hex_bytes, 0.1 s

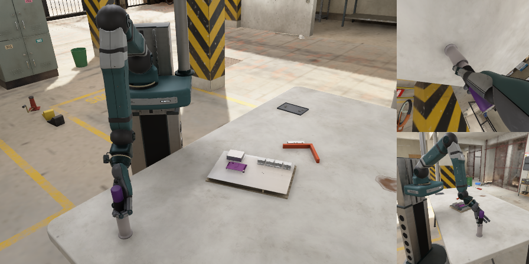R -308 663 765, -55 26 -79, 69 67 -26, 0, tips 76 83 85, 23 80 104, 5 84 111. Base. Camera 815, -2 48 88, 100 4 0

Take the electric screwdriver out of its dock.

8177FF8067D68697CEFFF7E68097FB800800800800800800800800803
